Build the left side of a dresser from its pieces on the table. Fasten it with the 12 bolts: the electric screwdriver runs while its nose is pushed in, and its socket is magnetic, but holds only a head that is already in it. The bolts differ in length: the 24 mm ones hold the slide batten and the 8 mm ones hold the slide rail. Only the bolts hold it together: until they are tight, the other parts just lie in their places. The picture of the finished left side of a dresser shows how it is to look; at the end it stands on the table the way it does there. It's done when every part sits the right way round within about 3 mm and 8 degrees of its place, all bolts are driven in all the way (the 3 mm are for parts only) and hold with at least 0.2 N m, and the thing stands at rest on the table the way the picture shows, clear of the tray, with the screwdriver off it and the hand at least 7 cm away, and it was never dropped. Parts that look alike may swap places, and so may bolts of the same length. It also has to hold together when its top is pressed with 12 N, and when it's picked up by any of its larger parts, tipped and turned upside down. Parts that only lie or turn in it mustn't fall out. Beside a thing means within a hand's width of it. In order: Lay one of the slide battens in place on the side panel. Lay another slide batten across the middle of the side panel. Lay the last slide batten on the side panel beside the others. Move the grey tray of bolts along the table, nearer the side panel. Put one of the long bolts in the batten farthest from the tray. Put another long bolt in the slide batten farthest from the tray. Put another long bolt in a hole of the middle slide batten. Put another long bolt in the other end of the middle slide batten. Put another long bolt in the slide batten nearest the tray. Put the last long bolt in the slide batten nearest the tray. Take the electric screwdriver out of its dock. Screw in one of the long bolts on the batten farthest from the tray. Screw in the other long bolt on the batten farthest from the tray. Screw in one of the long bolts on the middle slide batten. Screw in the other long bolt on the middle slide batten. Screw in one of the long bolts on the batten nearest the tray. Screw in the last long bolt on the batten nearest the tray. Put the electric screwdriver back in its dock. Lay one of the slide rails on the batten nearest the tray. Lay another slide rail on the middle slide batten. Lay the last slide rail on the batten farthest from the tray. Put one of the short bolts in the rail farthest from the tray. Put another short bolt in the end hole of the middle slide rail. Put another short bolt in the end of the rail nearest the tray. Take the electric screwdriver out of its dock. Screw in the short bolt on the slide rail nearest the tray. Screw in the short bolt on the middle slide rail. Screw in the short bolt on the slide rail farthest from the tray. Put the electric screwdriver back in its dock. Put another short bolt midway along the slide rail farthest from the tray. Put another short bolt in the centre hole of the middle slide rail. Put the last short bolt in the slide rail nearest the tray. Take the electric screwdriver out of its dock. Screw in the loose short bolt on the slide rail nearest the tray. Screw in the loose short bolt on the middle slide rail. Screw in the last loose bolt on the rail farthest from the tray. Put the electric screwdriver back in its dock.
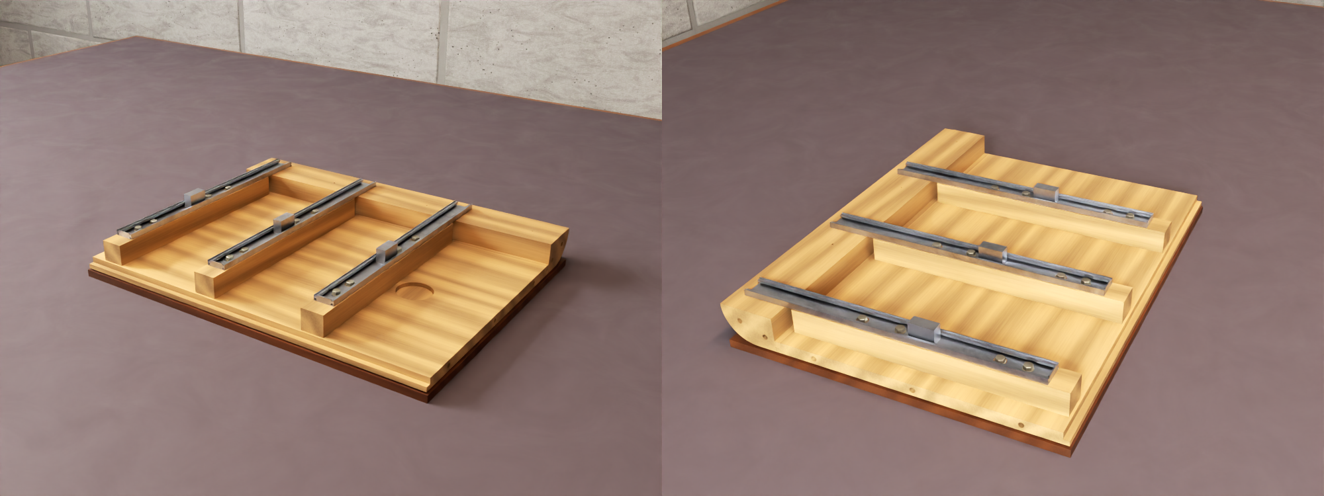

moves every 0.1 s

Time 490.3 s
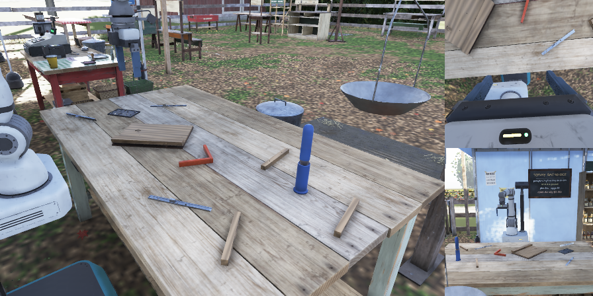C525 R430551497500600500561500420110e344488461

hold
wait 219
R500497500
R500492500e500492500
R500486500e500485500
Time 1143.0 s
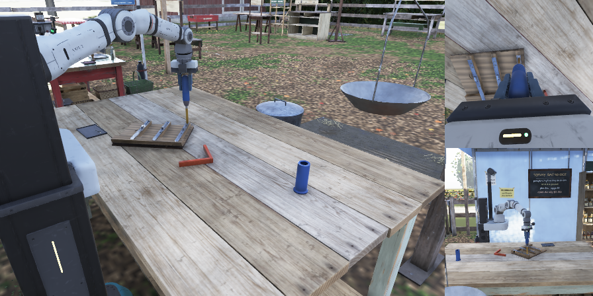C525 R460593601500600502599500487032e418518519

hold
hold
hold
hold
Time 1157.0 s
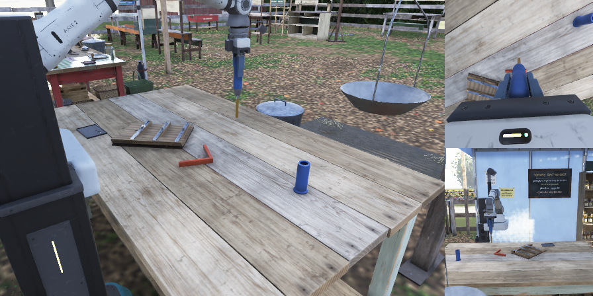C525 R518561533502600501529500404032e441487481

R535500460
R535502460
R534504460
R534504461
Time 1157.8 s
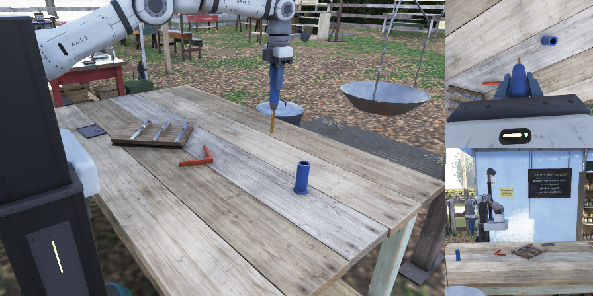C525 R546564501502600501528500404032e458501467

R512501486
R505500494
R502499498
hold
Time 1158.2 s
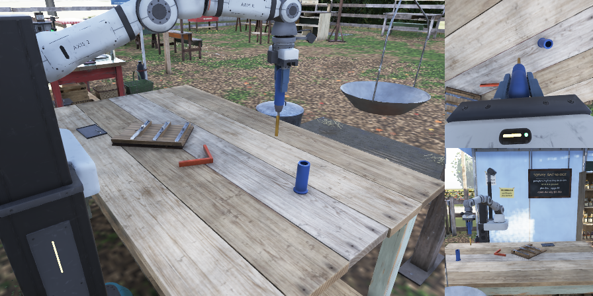C525 R549565498502600501528500404032e460505465

hold
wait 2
B496500500
B487500500
B477500500
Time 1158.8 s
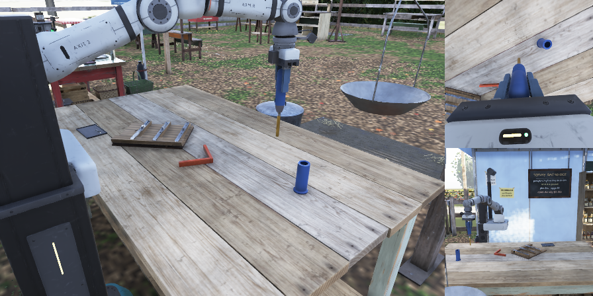C525 R550565497502600501528500404032e462505463

B469500500
B463500499
B460500499
R500499499 B460500499
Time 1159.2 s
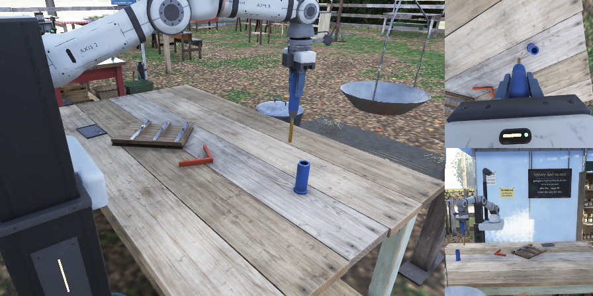C525 R559565484502600501528500404032e471505451

B464500499
B470500499
R499498501 B479500499
R499498500 B489500499
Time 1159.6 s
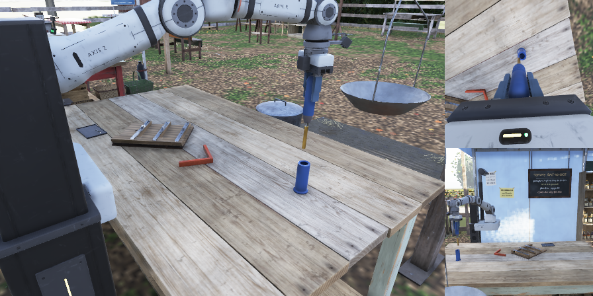C525 R567565473502600501528500404032e478505441

hold
hold
hold
hold
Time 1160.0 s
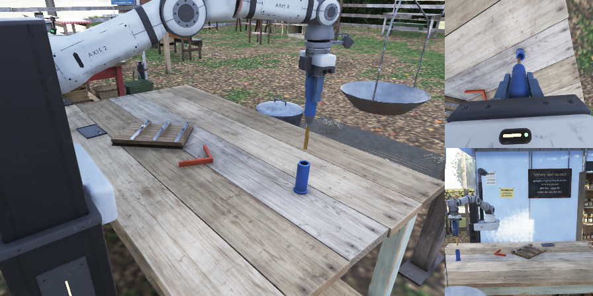C525 R567565472502600501528500404032e479505440

hold
hold
hold
hold
hold
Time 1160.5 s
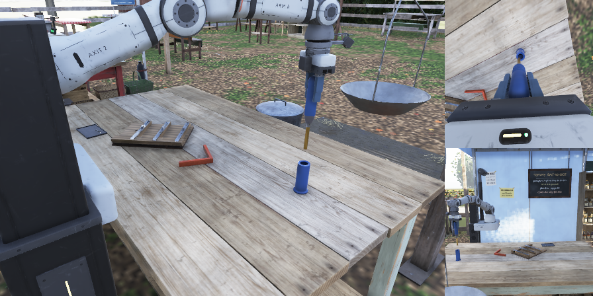C525 R567565473502600501528500404032e479505440

B500500500
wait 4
R500499500
R500502499
R499506499
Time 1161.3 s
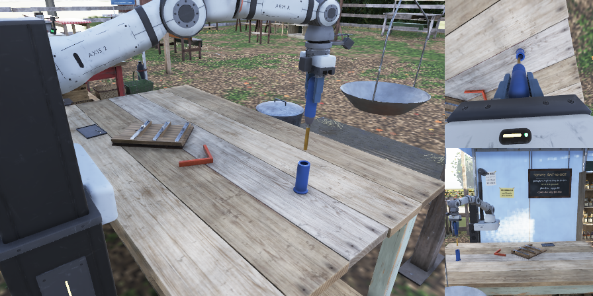C525 R567566472502600501528500404032e479505440

R499510498
R500514497
R500518497
R500520498
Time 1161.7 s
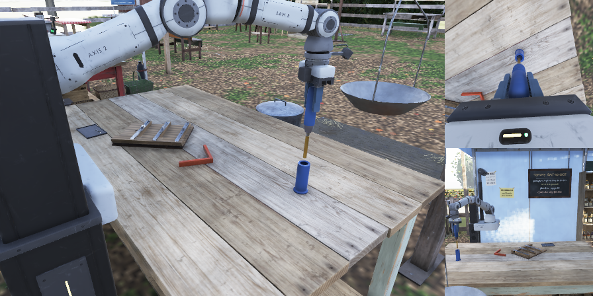C525 R567573471502600501528500404032e479505439

R500523498
R499526499
R499528500
R500528500
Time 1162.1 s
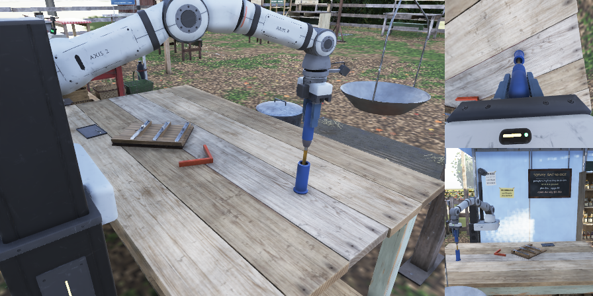C525 R567585471502600501528500404032e480508439

R500528500
R499528500
R499524500
R500519500
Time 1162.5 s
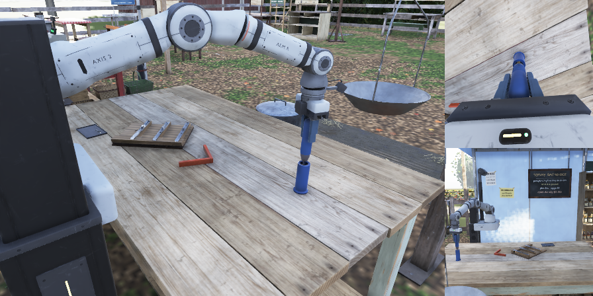C525 R567597471502600501529500404032e482512440

R500513500
R500508500
R499505500
R499502500
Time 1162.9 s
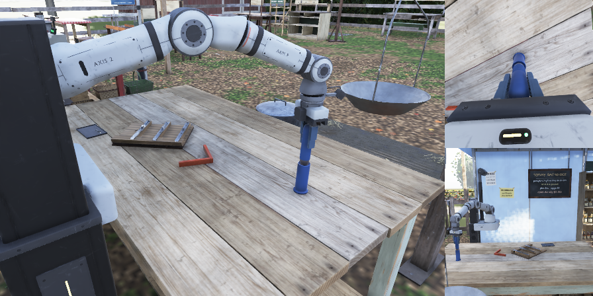C525 R567601471502600501528500404032e482515440

R500500500
hold
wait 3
R500500500500500500520
hold
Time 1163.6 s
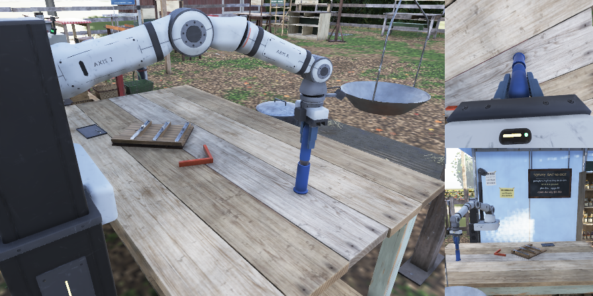C525 R567601471502600501529500404032e482515440

hold
hold
hold
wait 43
R500499500
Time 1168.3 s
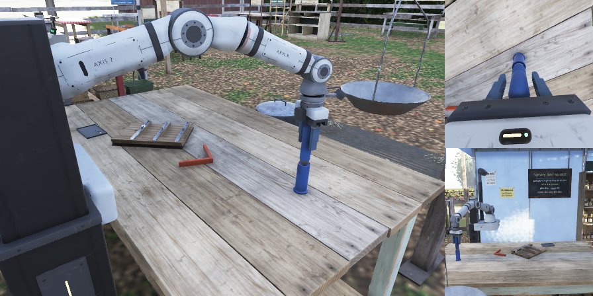C525 R567601471502600501529500404052e482515440

R499495500
R499488500
R499479501
R499470501
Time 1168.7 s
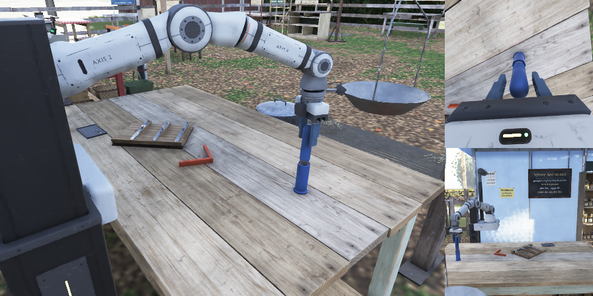C525 R567596471502600501528500404052e482512440

R499461501
R499458500500500500473
R501460500
R502466500
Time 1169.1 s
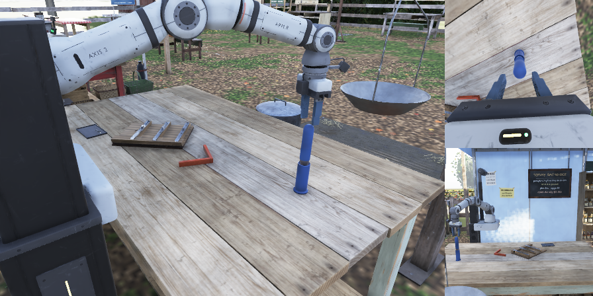C525 R567579471502600501528500404052e479506439

R501476500
R500486500
R500494500
hold
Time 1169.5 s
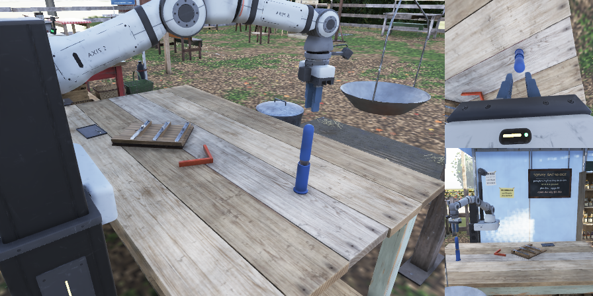C525 R567572471502600501528500404025e479505439

hold
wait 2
B501500500
B505500500
B513500501
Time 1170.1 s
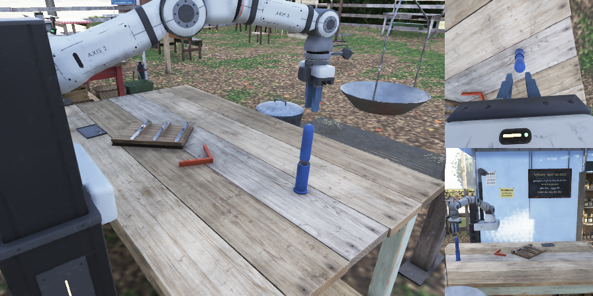C525 R567572472502600501528500404025e478505440

R498500502 B523500501
B531500502
R498499503 B538500502
R499499502 B545500503
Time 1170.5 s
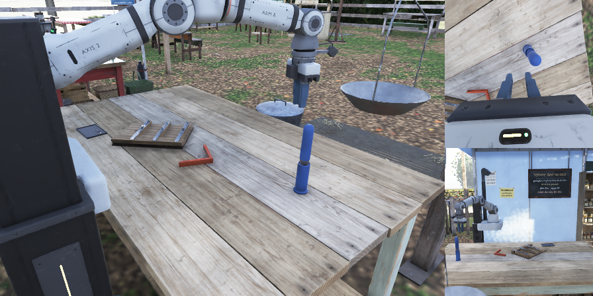C525 R560572481502600501528500404025e471505450

R499500503 B551500504
R498500503500499500500 B555501505
R498500502 B557501506
R499499502 B557500505
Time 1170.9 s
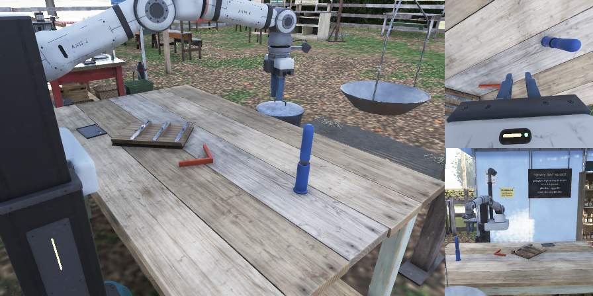C525 R544572503502600501530500405025e456505470

B556500504
B555500505
B551501505
B545501505
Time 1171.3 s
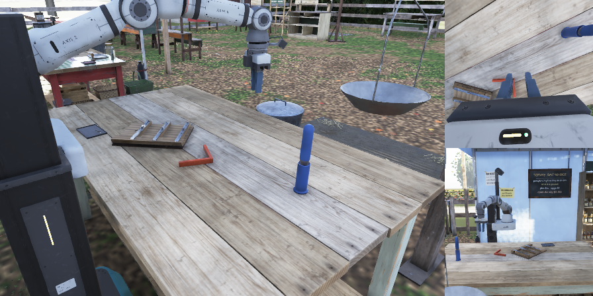C525 R532572520502600501530500405025e442505489

B538500504
R501500497 B531501503
R501500496 B523501503
B513501502
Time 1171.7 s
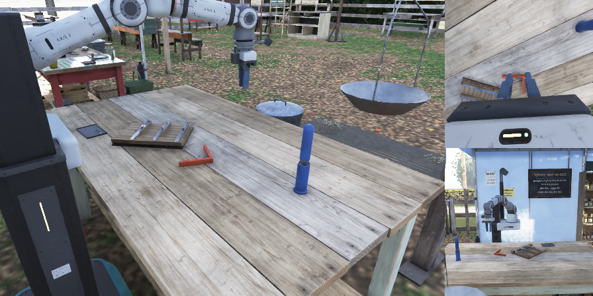C525 R522572534502600501531500405025e434505500

R502500497500501500500
hold
R501500498
hold
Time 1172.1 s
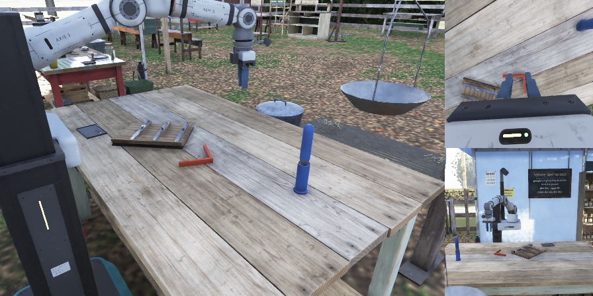C525 R521572535502600501530500405025e433505501

hold
hold
hold
hold
hold
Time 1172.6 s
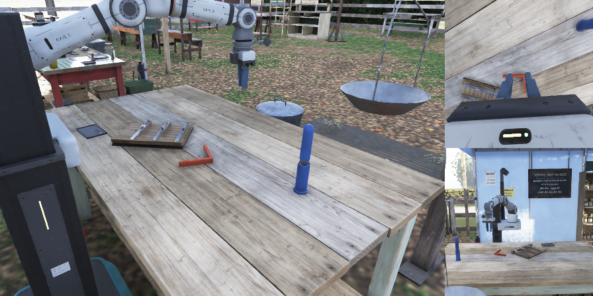C525 R521572535502600501530500405025e433505501

hold
B500500500
hold
R497500501499499500500
R493501501497498500500
R486502503494496501500
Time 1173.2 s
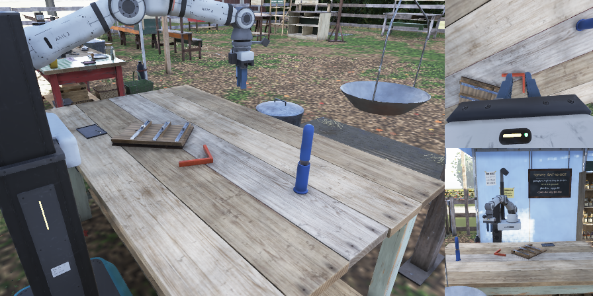C525 R519572535502600498532497405025e433503502

R479503505491494502500
R471505507488492502500
R466505507486490502500
R464505507485489502500
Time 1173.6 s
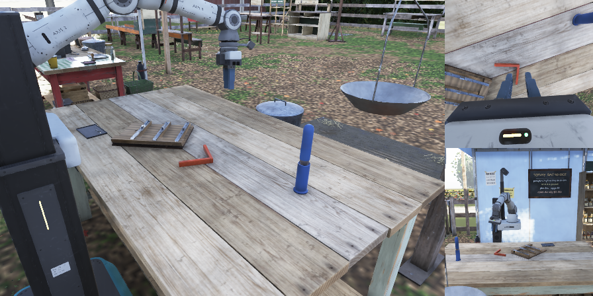C525 R508574537500598482543484411025e427497507

R466505506485488501500
R467504506486488501500
R467503507486488501500
R468503508486487500500
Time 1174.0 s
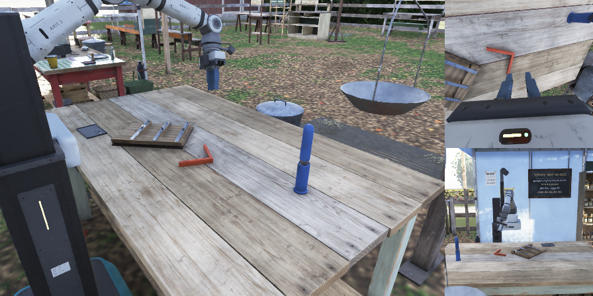C525 R493576540504592462558467425025e418490514

R469504509486487500500
R469503508487487499500
R469504508487487499500
R470504507487487498500
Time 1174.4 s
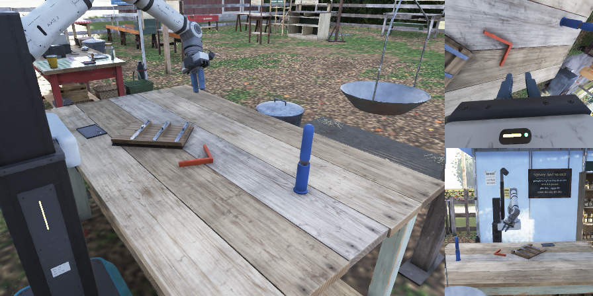C525 R478578544516582445571451450025e409486521

R471506508488486498500
R471506508488486498500
R471506509489486498500
R471507509489485498500
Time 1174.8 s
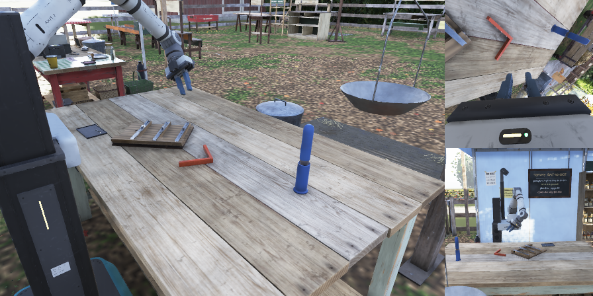C525 R466581548532570437578442475025e400483528

R471507509489485498500
R472507509489485498500
R472507509490485497500
R472508510490485497500
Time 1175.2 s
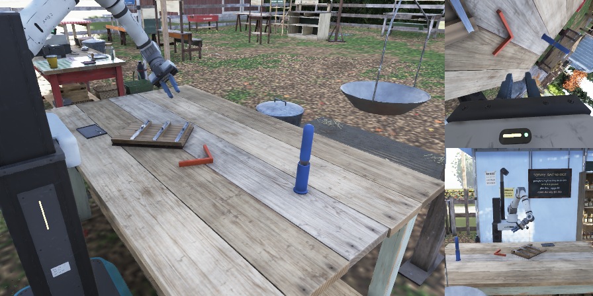C525 R454584552550558436578437503025e391483534

R472508510491485498500
R472509511491484498500
R472509512491484497500
R472509512491484497500
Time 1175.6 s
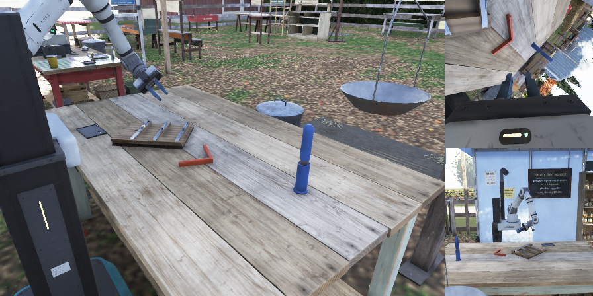C525 R443587556565549441572436527025e381484540

R472509511492484497500
R472509510492484497500
R472510511492483498500
R472511513492483498500
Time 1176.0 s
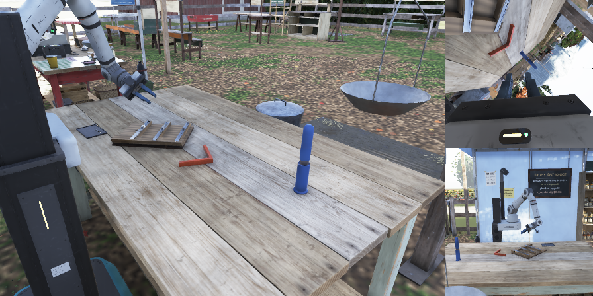C525 R429592562581538456558439554025e371486546

R473512513493484498500
R473512513493483498500
R473513512493483498500
R472513512493483498500
